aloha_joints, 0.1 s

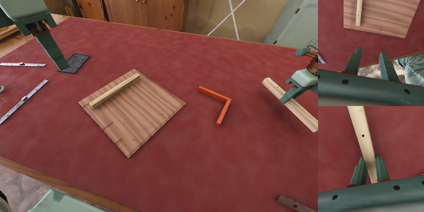R joints 102 40 -84 65 -130 110 -43, 657 -326 811, 0 0 -100, 54 -84 0, 18. L joints 136 69 -84 124 -117 142 -24, 400 301 1017, 0 0 -100, -49 -87 0, 36. Torso joints 166. Base. Head 17 53. Camera 220 22 1188, 57 18 -80, 29 -96 0
[2.382, 1.197, -1.468, 2.166, -2.048, 2.483, -0.422, 0.33, 1.782, 0.700, -1.474, 1.141, -2.273, 1.917, -0.757, 0.16, 0.166, 0.000, 0.000, 0.000, 0.298, 0.925]

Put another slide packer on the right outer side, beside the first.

[2.382, 1.197, -1.468, 2.167, -2.049, 2.483, -0.423, 0.33, 1.842, 0.698, -1.482, 1.190, -2.279, 1.990, -0.700, 0.00, 0.166, 0.000, 0.000, 0.000, 0.297, 0.926]
